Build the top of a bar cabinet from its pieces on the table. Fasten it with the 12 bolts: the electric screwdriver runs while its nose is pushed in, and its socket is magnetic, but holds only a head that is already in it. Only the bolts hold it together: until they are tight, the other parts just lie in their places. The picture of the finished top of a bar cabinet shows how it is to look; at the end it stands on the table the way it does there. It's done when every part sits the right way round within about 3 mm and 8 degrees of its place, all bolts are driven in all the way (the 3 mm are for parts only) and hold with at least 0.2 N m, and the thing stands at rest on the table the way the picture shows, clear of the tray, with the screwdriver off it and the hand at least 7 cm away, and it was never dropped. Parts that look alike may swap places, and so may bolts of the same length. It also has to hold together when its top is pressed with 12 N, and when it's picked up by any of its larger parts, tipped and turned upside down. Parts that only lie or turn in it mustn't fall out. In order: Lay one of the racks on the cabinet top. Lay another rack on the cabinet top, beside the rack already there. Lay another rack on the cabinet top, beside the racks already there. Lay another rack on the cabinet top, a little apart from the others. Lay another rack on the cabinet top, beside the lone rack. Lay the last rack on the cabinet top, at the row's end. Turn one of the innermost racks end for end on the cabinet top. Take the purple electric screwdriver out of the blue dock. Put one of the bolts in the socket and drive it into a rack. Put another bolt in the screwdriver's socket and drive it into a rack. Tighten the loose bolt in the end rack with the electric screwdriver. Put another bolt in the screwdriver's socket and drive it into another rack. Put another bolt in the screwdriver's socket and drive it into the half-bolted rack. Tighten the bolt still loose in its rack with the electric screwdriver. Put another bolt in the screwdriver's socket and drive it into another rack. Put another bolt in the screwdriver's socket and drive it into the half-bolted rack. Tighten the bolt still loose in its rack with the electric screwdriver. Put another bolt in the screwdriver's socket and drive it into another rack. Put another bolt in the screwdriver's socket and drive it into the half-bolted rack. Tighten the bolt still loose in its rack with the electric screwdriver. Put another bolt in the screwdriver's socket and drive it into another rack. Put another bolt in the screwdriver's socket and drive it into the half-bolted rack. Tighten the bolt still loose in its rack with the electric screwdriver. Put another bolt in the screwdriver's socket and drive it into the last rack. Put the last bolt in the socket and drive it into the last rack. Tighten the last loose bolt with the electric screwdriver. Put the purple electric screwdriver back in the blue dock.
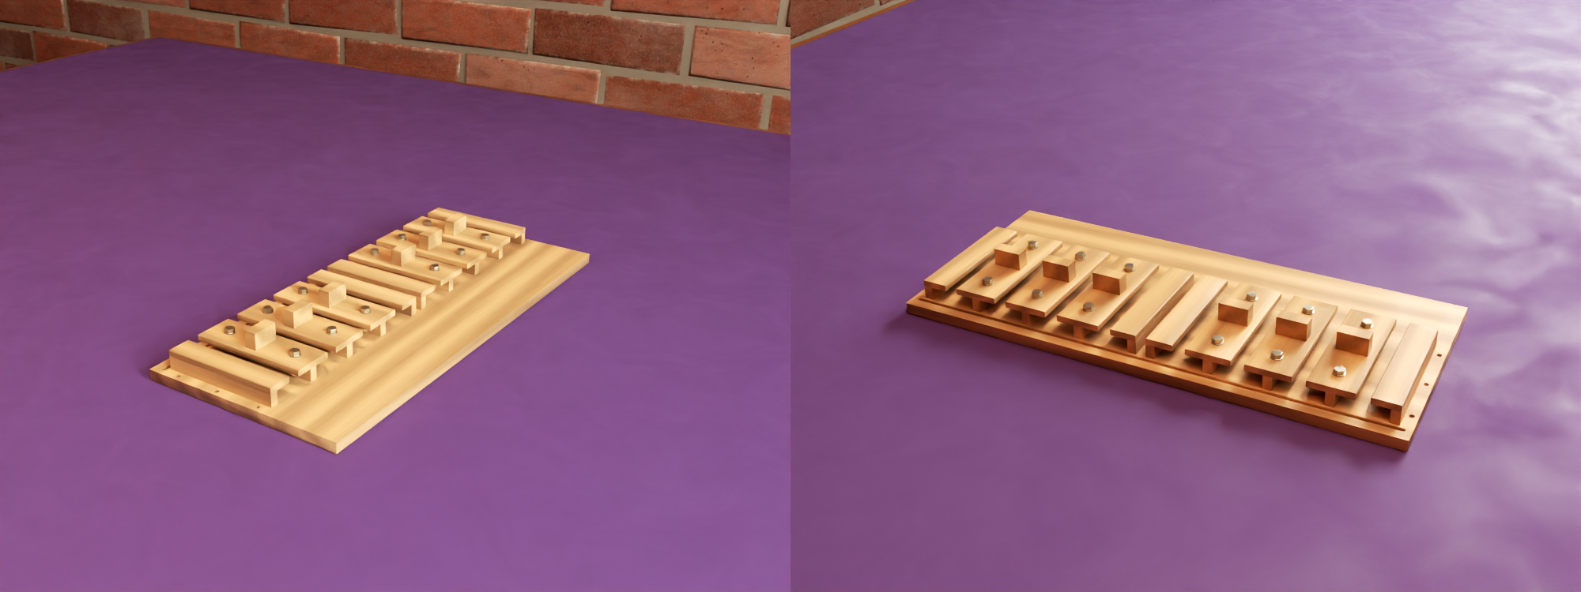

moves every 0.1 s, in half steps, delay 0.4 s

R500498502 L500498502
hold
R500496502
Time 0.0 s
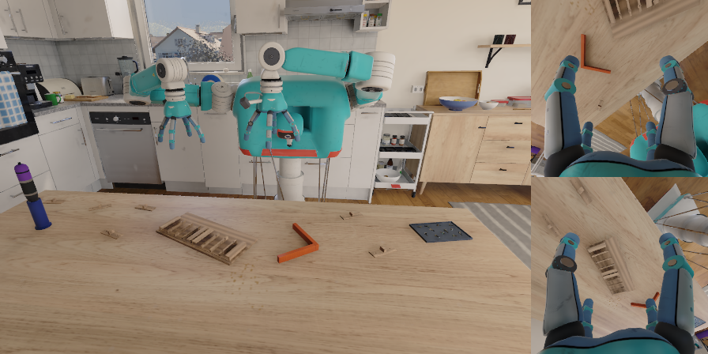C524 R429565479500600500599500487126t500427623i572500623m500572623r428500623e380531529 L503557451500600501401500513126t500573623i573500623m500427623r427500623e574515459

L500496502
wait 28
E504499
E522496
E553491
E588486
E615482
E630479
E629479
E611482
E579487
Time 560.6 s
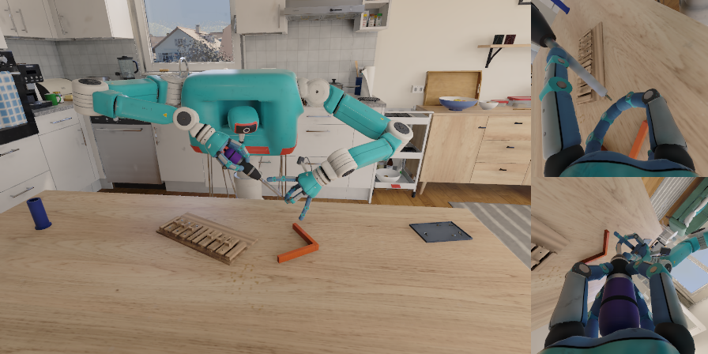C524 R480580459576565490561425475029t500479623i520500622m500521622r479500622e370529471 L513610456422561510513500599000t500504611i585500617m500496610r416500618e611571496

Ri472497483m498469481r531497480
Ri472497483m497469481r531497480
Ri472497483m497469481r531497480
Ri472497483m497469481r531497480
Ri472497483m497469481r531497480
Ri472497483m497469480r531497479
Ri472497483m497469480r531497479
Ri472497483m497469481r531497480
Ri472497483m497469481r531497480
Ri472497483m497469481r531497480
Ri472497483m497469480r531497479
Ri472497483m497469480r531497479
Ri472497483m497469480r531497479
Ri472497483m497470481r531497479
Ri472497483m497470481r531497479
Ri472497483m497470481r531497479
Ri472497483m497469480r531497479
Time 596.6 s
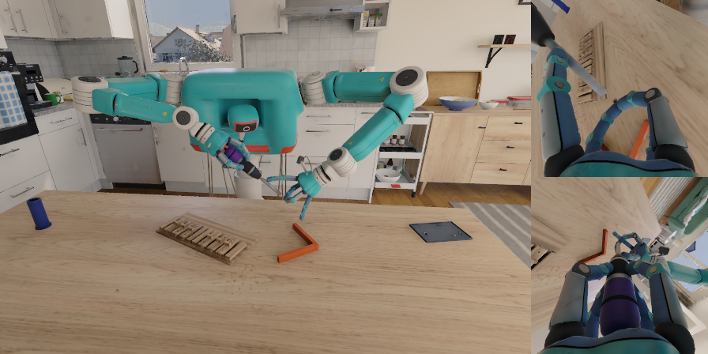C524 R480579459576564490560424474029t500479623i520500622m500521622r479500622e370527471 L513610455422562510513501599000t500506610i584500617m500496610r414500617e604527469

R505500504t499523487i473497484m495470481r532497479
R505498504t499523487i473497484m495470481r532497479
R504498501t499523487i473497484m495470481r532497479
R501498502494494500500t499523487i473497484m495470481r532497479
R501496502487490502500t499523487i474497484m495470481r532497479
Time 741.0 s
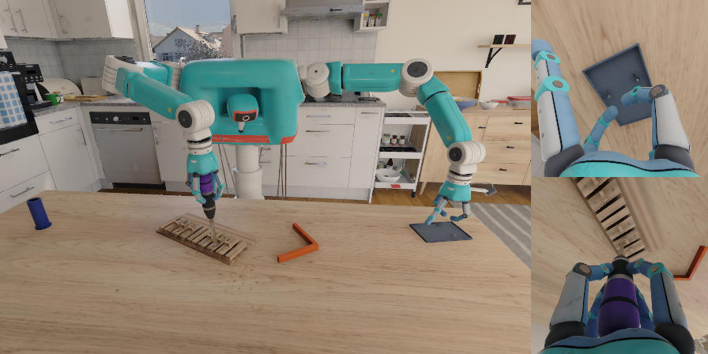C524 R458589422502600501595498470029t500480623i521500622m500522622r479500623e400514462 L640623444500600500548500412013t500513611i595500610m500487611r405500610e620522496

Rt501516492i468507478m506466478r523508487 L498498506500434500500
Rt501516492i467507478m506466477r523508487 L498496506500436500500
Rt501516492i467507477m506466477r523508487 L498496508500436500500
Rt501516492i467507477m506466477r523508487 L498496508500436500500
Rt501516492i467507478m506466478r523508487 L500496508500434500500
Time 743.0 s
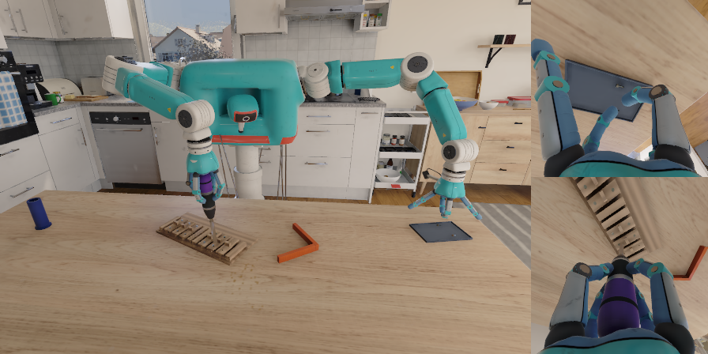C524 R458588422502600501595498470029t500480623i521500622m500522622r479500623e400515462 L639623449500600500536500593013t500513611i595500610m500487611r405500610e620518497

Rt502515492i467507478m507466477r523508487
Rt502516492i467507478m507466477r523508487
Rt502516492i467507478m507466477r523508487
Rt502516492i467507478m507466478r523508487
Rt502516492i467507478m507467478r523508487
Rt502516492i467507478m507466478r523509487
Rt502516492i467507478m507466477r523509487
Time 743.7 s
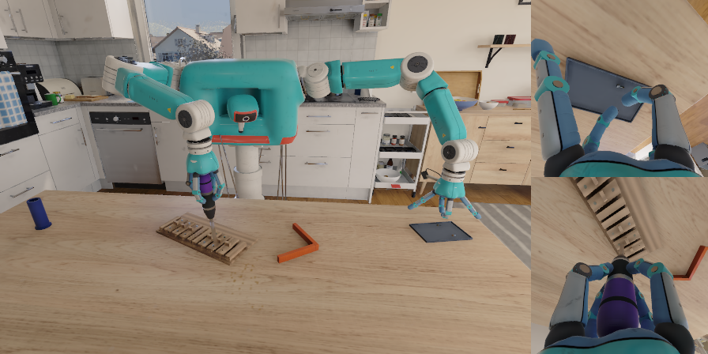C524 R458588422502600501595498470029t500480623i521500622m500522622r479500623e400515462 L639623449500600500534500594013t500513611i595500610m500487611r405500610e620518497

Rt502516492i467508478m507466477r523509487
Rt502516492i467508478m507466478r523509487
Rt502516492i467508478m507467478r523509487
Rt502516492i467508478m507467478r523509487
Rt502516492i467508478m507466477r523509487
Rt502516492i467508478m507466477r523509487
Rt502516492i467508478m507466478r523509487
Rt502516492i467508478m507467478r523509487
Rt502516492i467508478m507467478r523509487
Rt502516492i467508478m507466478r523509487
Rt502516492i467508478m507466477r523509487
Rt502516493i467508478m507466478r523509487
Rt502515492i467508478m507467478r523509487
Rt502515492i467508478m507467478r523509487
Rt502516492i467508478m507466478r523509487 L499496502498498499500t500508500m500492500
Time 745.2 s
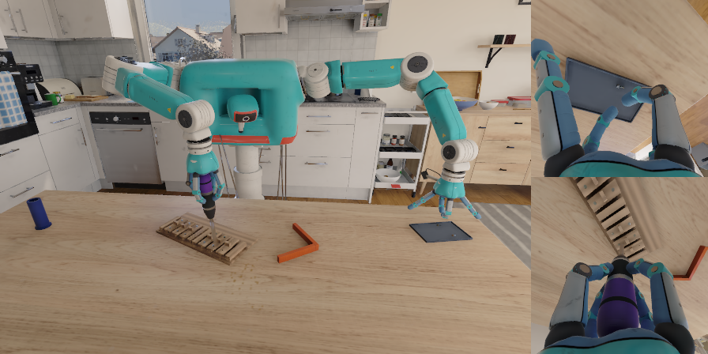C524 R458589422502600501595498470029t500480623i521500622m500522622r479500623e400515462 L639623449500600500534500594013t500513611i595500610m500487611r405500610e620518497

Rt502516492i468508478m507466477r523509487 L501496498498494499500t500516501m500483500
Rt502515493i468508478m507466478r523509487 L502496494498490499500t500519504m500476507
Rt502515492i467508478m507467478r523509487 L501498490496484501500t500521510m500476512
Rt502515492i467508478m507467478r523509487 L500500487494480500500t500516510
Rt502515493i468508478m507467478r523509487 L500500485494476500500t500510507
Rt502515493i468508479m507466478r523509487 L502498486494476500500
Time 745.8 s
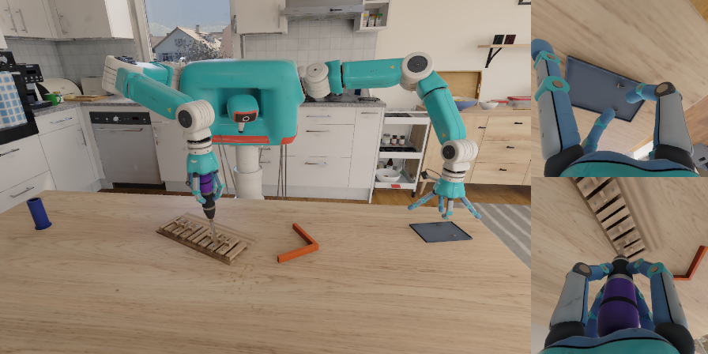C524 R458588422502600501595498470029t500480623i521500622m500522622r479500623e400515462 L639623449500600499531501595031t500523612i595500610m500478611r405500610e620517497

Rt502515493i468508478m507466478r523509487 L502498486494476500500
Rt502515493i467508478m507466478r523509487 L501498488494476500500
Rt502515493i467508478m507467478r523509487 L501500488494478500500t500501500
Rt502515493i468508478m507467478r523509487 L501502490496480501500
Rt502515493i468508479m507467478r523509487 L500504492496484501500
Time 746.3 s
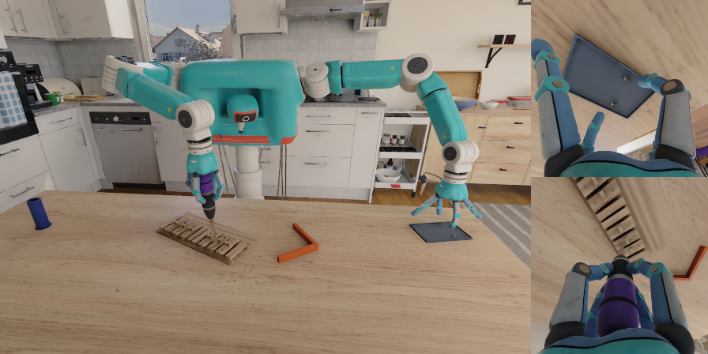C524 R458589422502600501595498470029t500479623i521500622m500522622r479500623e400515462 L639624445501600494511506599071t500542623i595500610m500458623r405500610e620519496

Rt502515493i468508479m507467478r523509487 L501508496496490501500
Rt502515493i467508478m507467478r523509487 L500514500498494501500
Rt502515493i467508478m507467478r523509487 L500518500
Rt502515493i468508478m507467478r523509487 L500518500
Rt502515493i468508479m507467478r523509487 L501510498
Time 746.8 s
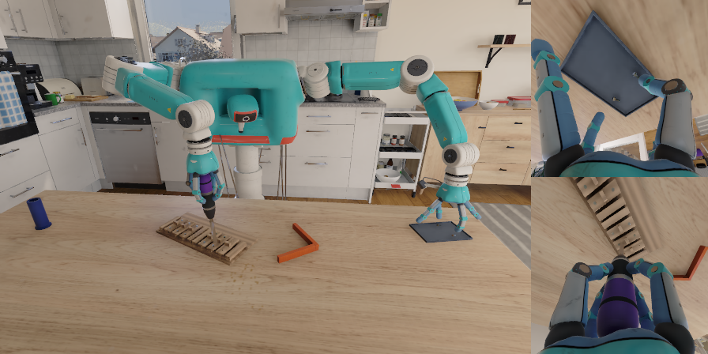C524 R458589422502600501595498470029t500479623i521500622m500522622r479500623e400515462 L639625441502599490493510599072t500543623i595500610m500458623r405500610e619520495

Rt502515493i468508479m507467478r523509487 L502502494
Rt502515493i468508478m508467478r523509487 L501498490
Rt502515493i467508478m508467478r523509487 L501498490
Rt502515493i468508478m508467478r523509487 L501492490
Rt502515493i468508479m508467478r523509487 L502484494
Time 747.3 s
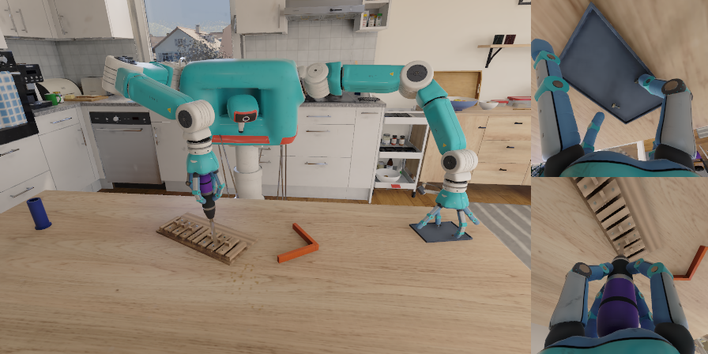C524 R458589422502600501595498470029t500479623i521500622m500522622r479500623e400515462 L639630441501599489491511599072t500543623i595500610m500458623r405500610e619523493

Rt502515493i468508479m508467478r523509487 L501478498
Rt502515493i468508478m508467478r523509487 L500480500
Rt502515493i467508478m508467478r523510487 L499486502
Rt502515493i468508478m508467478r523510487 L499492502
Rt502515493i468508479m508467478r523510487
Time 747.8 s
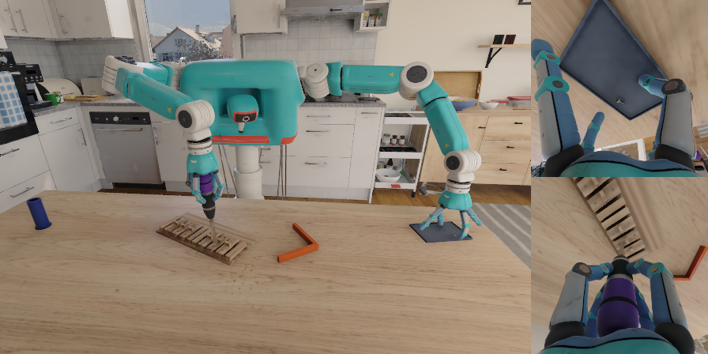C524 R458589422502600501595498470029t500479623i521500622m500522622r479500623e400515462 L640628438501599489491511599072t500543623i595500610m500458623r405500610e618524491

Rt502515493i468508479m508467478r523510487
Rt502515493i468508478m508467478r523510487
Rt502515493i468508478m508467478r523510487
Rt502515493i468508478m508467478r523510487 Lt500495496m500505495
R499494502t502515493i468508479m508467478r523510487 L501496504500504500500t500491492m500512488
R498496501t502515493i468508479m508467478r523510487 L500494506502506499500t500488489
R494498500t502515493i468508479m508467478r523510487 L500492508502510499500t500489491m500510492
R492500500t502515493i468508479m508467478r523510487 L501492511502516499500t500492495m500510497
R492502500t502515493i468508479m508467478r523510487 L500492515504518499500m500511499
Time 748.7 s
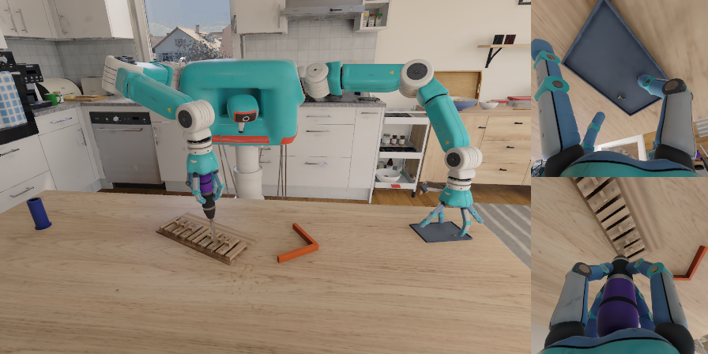C524 R458589422502600501595498470029t500479623i521500622m500522622r479500623e400515462 L640626438501599489492511599066t500540621i595500610m500461621r405500610e618523492

R496504499t502515493i468508479m508467478r523510487 L498492514504518499500t500497500m500512500
R498504499t502515493i468508479m508467479r523510487 L499490512504518499500t500496500m500511500
R499502502t502515493i468508479m508467479r523510487 L499490512504520499500t500495500m500505500
R501504502t502515493i468508479m508467479r523510487 L500490515504520499500t500489500m500505500
R501506502t502515493i468508480m508467479r523510487 L500492515504518499500t500498499i501500499m500503498r499500499
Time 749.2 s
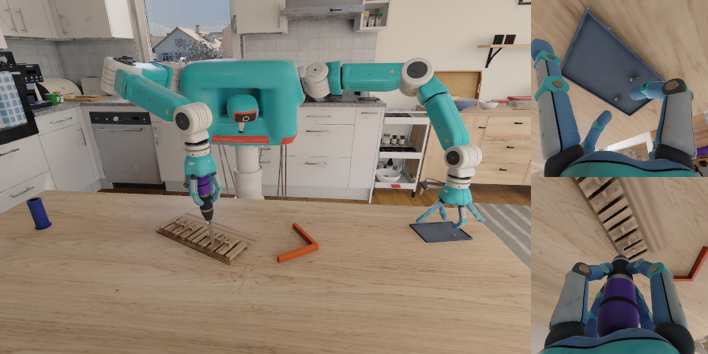C524 R457590422502600501595498470029t500479623i521500622m500522622r479500623e399515462 L640625441501600492504508600036t500526611i595500610m500477611r405500610e619522493

R499506502t502515493i468508479m508467479r523510487 L499492512504518499500t500498498i499500500m500507496r501500500
R499504502t502515493i468508480m508467479r523510487 L499492512504518501500t500497496i496500503m500510494r504500503
R499504502t502515493i469508480m508467479r523510487 L499492512504518501500t500495497i494500505r506500505
R499506502t502515493i469508480m508467479r523510487 L500494513504516499500i495500504r505500504
Rt502515493i468508480m508467479r523510487 L500494508502512499500t500497500i496500503m500502499r503500502
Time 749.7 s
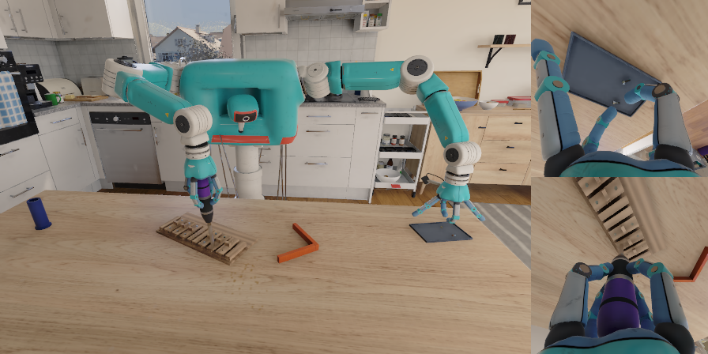C524 R457591421502600501595498470029t500479623i521500622m500522622r479500623e399517462 L639624444501600496522504598019t500519611i595500610m500486611r405500610e619520495

Rt502515493i468508480m508467479r523510487 L500494506502508501500t500498500r503500502
Rt502515493i469508480m508468479r523510487 Lt500498500
Rt502515493i469508480m508468479r523510487 Lt500499503i507500494m500492505r493500494
Rt502515493i469508480m508467479r523510487 Lt500500503
Rt502515493i469508480m509468480r523510487 Lr492500494
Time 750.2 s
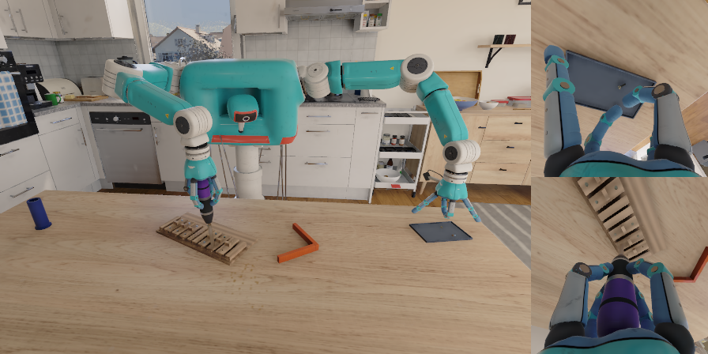C524 R457592421502600501595498470029t500479623i521500622m500522622r479500622e399517462 L639623447501600499535501594006t500514608i587500616m500495606r413500616e620519496

Rt502515493i469508480m509468480r523510487 Lr493500495
Rt502515492i469508480m509468480r523510487 Li505500496
Rt502516493i469508480m509468480r523510487
Rt502516493i469508480m509468480r523510487 Lr499500499
Rt502515493i469508480m509468480r523510487 Li503500497
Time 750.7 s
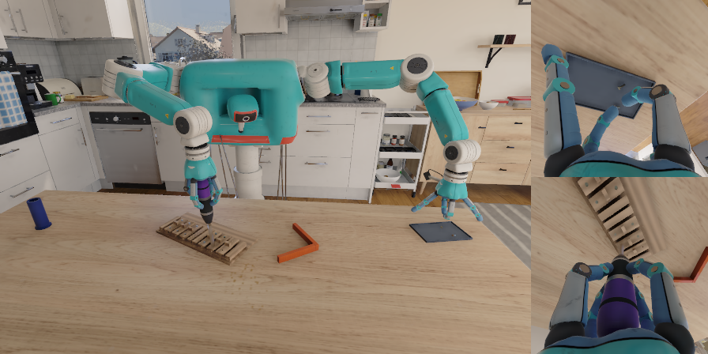C524 R457592421502600501595498470029t500479623i521500622m500522622r479500622e399517462 L639623447500600499536500593012t500513611i589500614m500488610r407500611e620519496

Rt502515492i469509480m509468480r523510487 Li503500497
R499502502t502515492i469509480m509468480r523510487 Li503500497
Rt502516492i466508477m508466478r523510487
Rt502516492i468508479m509468480r524510486 Li503500497
Rt502516493i469508480m508468481r524510487 L500496500500504500500
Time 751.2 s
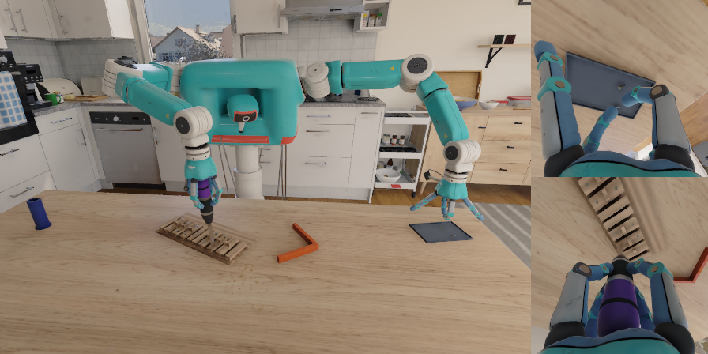C524 R457592422503600501596498471029t500479623i521500622m500522622r479500622e399517462 L639623447500600499536500593013t500513611i593500612m500487611r405500610e620519496

R499504504t502516492i471509481m508468480r525510486 L500496500500512500500
Rt502516492i470509481m508468480r525510486 L499498502500524500500
Rt502516492i470508480m508468480r525510486 L499498502500540500500
R499504502t502516492i470508480m508468480r525510486 L500496500500554500500
Rt502516493i470509481m508468481r525510487 L501496502500562500500
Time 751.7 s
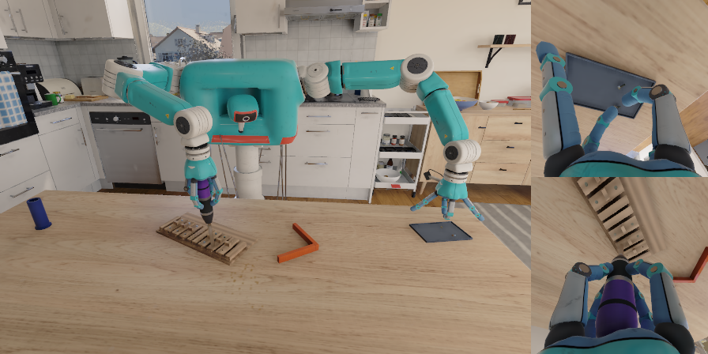C524 R457592422502600500595498470029t500479623i520500621m500522622r478500622e399517462 L639623447500600499538500592013t500513611i592500612m500487611r405500610e620519496

Rt502516492i470509481m508468480r525510486 L501496502500562500500
Rt502516492i470509481m508468480r525510486 L500496500500562500500
Rt502516493i470509481m508468481r525509486 L500498500500564500500
Rt502516493i470509481m508468481r525509486 L499498502500564500500
R499504502t502516493i470509481m508468481r525509486 L501496502500564500500
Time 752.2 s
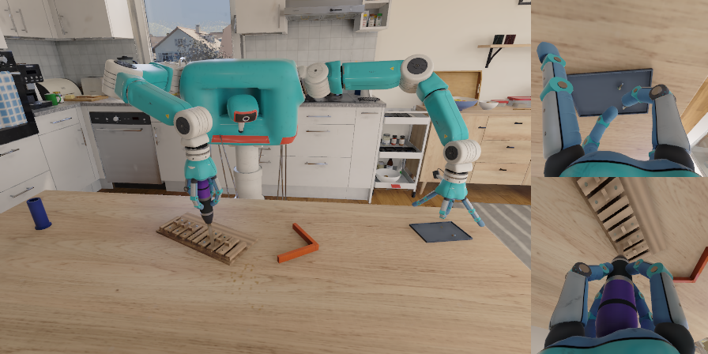C524 R457592422503600500595498470029t500479623i520500621m500522622r478500622e399517462 L639623447500600500574500567013t500513611i592500612m500487611r405500610e620519496

Rt502516492i470509481m508468481r525509486 L502496501500562500500
Rt502516492i470509481m508468481r525509486 L500498500500562500500
Rt502516492i470509481m508468481r525509486 L500498500500564500500
Rt501516492i470509481m508468481r525509486 L500496500500564500500
Rt501516492i470509481m508468481r526509486 L499496502500562500500
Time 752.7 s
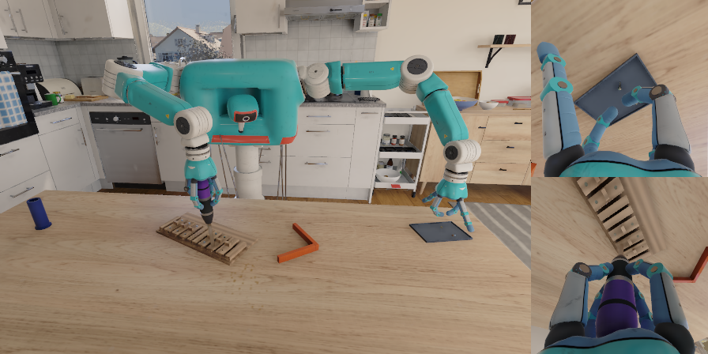C524 R457592422503600500595498470029t500479623i520500621m500522622r478500622e399517462 L639623447500600500599500515013t500513611i592500613m500487611r405500610e620520497

Rt501516492i470509481m508468480r526509485 L499496502500562500500
Rt501516492i470509481m508468480r526509485 L501496502500562500500
Rt501516492i470509481m508468480r526509485 L499498502500564500500
Rt501516492i470509481m508468480r526509485 L500498500500564500500e499498498
Rt501516492i470509481m508468480r526509485 L500496500500564500500
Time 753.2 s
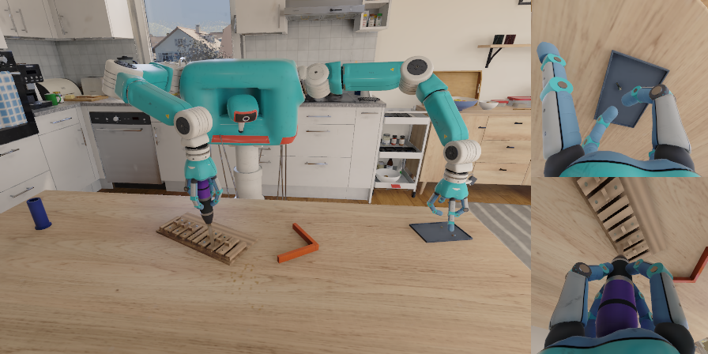C524 R457592422503600500595498470029t500479623i520500621m500522622r478500622e399517462 L639623447500600500593500463013t500513611i592500613m500487611r405500610e620520498

Rt501516492i470509481m508468480r526509485 L500496500500562500500
Rt501516492i470509482m508468481r526509485 L501498502500562500500
Rt501516492i470509482m508468481r526509485 L500496500499562502500
Rt501516492i470509482m508468481r526509485 L500496500500562500500
Rt501516492i470509481m508468481r526509485 L499496502500564500500
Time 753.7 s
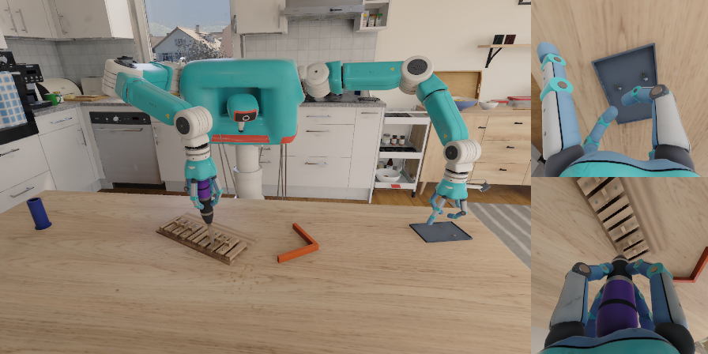C524 R457592421503600500595498470029t500479623i520500621m500522622r478500622e400517462 L639623447500600500551500414013t500513611i592500613m500487611r405500610e620520498

Rt501516492i470509481m507468481r526509485 L501498502500564500500
Rt501516492i470509481m507468481r526509485 L502496501500564500500
Rt501516492i470509481m507468481r526509485 L500498500500564500500
Rt501516492i470509481m507468481r526509485 L500498500500562500500
Rt501516492i470509481m507468481r526509485 L500496500500562500500
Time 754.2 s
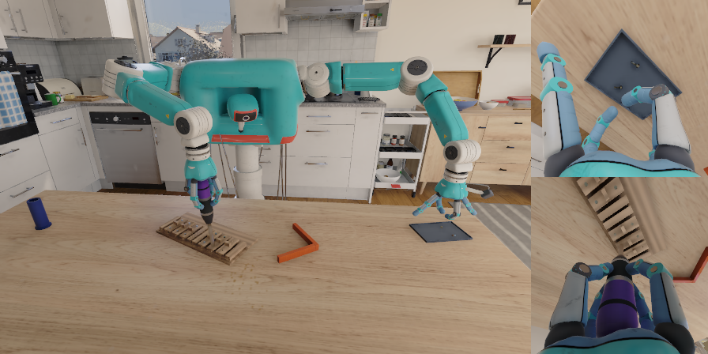C524 R457592422503600500595498470029t500479623i520500621m500522622r478500622e400517462 L639623447500600500495500400013t500513611i592500613m500487611r405500610e621521498

Rt501516492i470509481m507468481r526509485 L501496502500564500500
Rt501516492i470509481m507468481r526509485 L501496502500562500500
Rt501516492i470509481m507468481r526509485 L500496500499562502500
Rt501516492i470509481m507468481r526509485 L500496500500562500500
Rt501516492i470509482m507468481r526509485 L499498502500562500500
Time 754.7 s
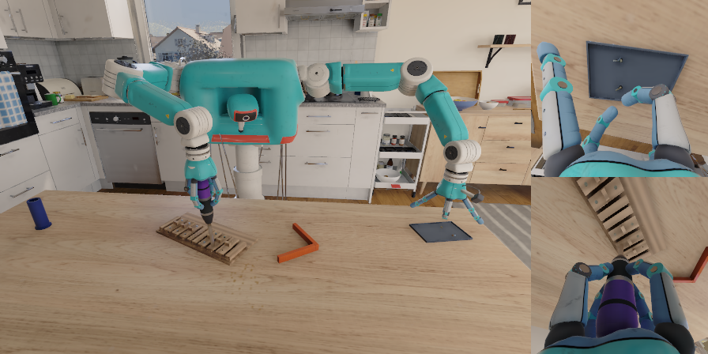C524 R457592422503600500595498470029t500479623i520500621m500522622r478500622e400517462 L640623447500600500440500420013t500513611i592500613m500487611r405500610e621522499

Rt501516492i470509482m507468481r527509485 L499498502500564500500
Rt501517492i470509482m507468481r527509485 L502496501500564500500e499498498
Rt501517492i470509482m507468481r527509485 L500496500500564500500
Rt501517492i470509482m507468481r527509485 L500496500500562500500
Rt501517492i470509482m507468481r527509485 L499498502500562500500
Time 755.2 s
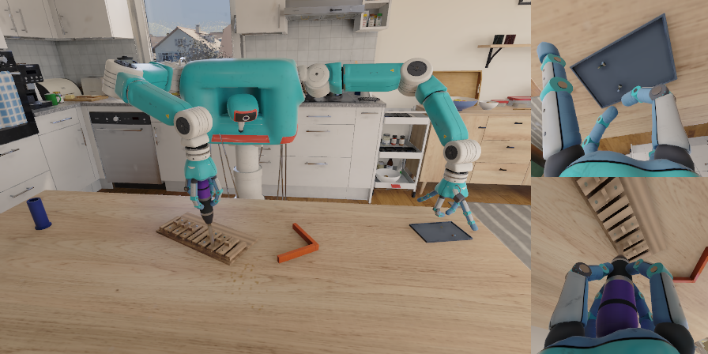C524 R457592422503600500595498470029t500479623i520500621m500522622r478500622e400517462 L640623448500600500406500466013t500513611i592500613m500487611r405500610e621522500

Rt501517492i470509481m507468481r527509484 L499498502500560500500
Rt501517492i470509481m507468481r527509484 L499496502500550500500
Rt501517492i470509481m507468481r527509484 L500496500500536500500
Rt501517492i470509482m507468481r527509485 L502496501500520500500
Rt501517492i470509482m507468481r527509485 L500498500500508500500
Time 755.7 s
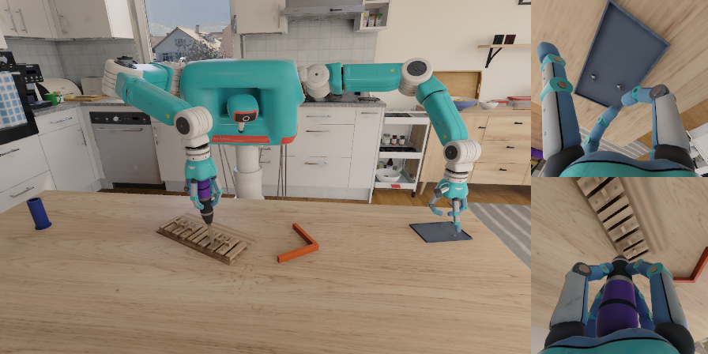C524 R457592422503600500595498470029t500479623i520500621m500522622r478500622e400517462 L640623448501600500403501524013t500513611i592500613m500487611r405500610e621522500

Rt501517492i470509482m507468481r527509484
Rt501517491i470509481m507468481r527509484
Rt501517492i470509482m507468481r527509484
Rt501517492i470509482m507468481r527509484
Rt501517492i470509482m507468481r527509484
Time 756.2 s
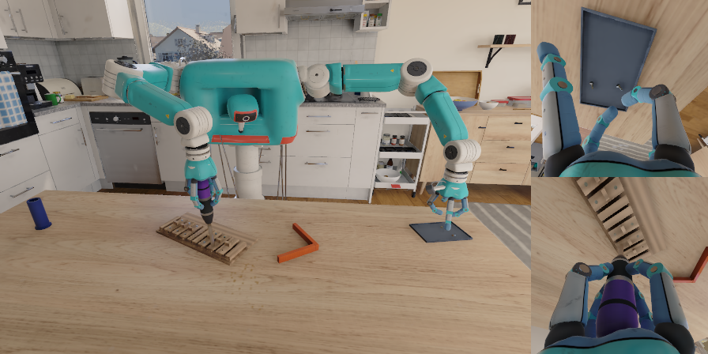C524 R457592422503600500595498470029t500479623i520500621m500522622r478500622e400517462 L640623448501600500411501546013t500513611i592500613m500487611r405500610e621522500

Rt501517492i470509482m507468481r527509484
Rt501517492i470509482m507468481r527509484
Rt501517492i470509482m507468481r527509484
Rt501517492i470509482m507468481r527509484
Rt501517491i470509482m507468481r527509484
Rt501517491i470509482m506468481r527509484
Rt501517491i470509482m506468481r527509484
Rt501517492i470509482m506468481r527509484
Rt501517492i470509482m506468481r527509484
Rt501517492i470509482m506468481r527509484
Rt501517492i470509482m506468481r528509484
Rt501517491i470509482m506468481r528509484
Rt501517491i470509482m506468481r528509483
Rt501517491i470509482m506468481r528509483
Rt501517491i470509482m506468481r528509483
Rt501517491i470509482m506468481r528509483
Rt501517491i470509482m506468481r528509483
Rt501517491i471509482m506468481r528509483
Rt501517491i471509482m506468481r528509483
Rt501517491i470509482m506468481r528509483
Rt501517491i470509482m506468481r528509483 Lt500498500i505500496m500502500
Rt501517491i470509482m506468481r528509483 L501500502500508500500t500498499i504500496m500502499r499500499
R498502501499498502500t501517491i471509482m506468481r528509483 L501506502500516500500t500496498i502500498m500506497r501500501
R499500502499496502500t501517491i471509482m506468481r528509483 L501514502500532500500t500495497i497500502m500508495r504500503
R499496502500494500500t501517491i471509482m506468481r528509483 L502522501500546500500t500495497i495500504r506500505
R494496505497494495500t501517491i470509482m506468481r528509483 L502530501500542500500t500502502i506500494m500497503r497500497
R485496508494494492500t501517491i470509482m506468481r528509483 L499532502500528500500t500503503
R475498515490496485500t501517491i470509482m506468481r528509483 L499526502500514500500i509500492r496500496
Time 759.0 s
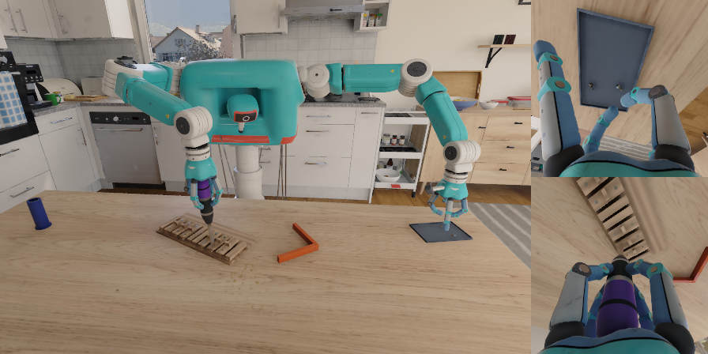C524 R457592422502600500595498470029t500480623i521500621m500522622r478500622e400517462 L640624448501600500414501550009t500511610i593500611m500489610r405500610e621523500

R466502523486498477500t501517491i470509482m506468481r528509483 L499518502r497500497
R461506526483500474500t501517491i470509482m506468481r528509483 L499512502i503500497r498500498
R464508525483500474500t501517491i470509481m506468481r528509483e416502531 L499510502i503500497r498500498
R464510523483500474500t501517491i470509481m506468481r528509483 L501508502e498504493
R464512523483500474500t501517491i470509482m506468481r528509483 L499504502r498500498
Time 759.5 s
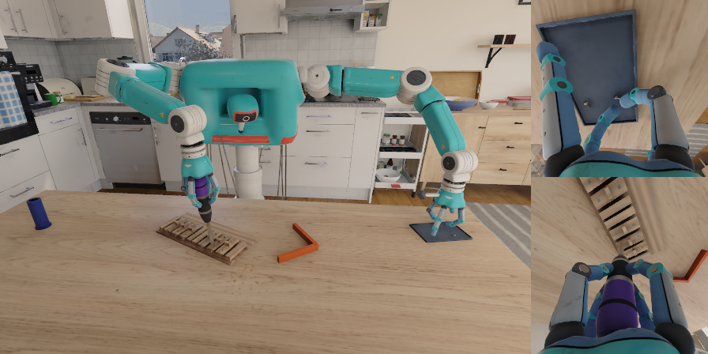C524 R454592423509600496596491475029t500480623i521500621m500522622r478500622e392516463 L640632448500600500432500574007t500511611i593500612m500490611r407500611e621529499

R467514521483500474500t501517491i470509482m506468481r528509483 Li505500496r498500498
R469518522485500475500t501517491i470509482m506468480r528509483 L499502502i502500498r498500498
R473514519487500480500t501517491i471509482m506468480r528509482 Li503500498
R484510512490500485500t501517491i470509482m505468480r528509482 Li503500497
R494504507t501517491i470509482m505468481r528509483 Lt500501500r496500497
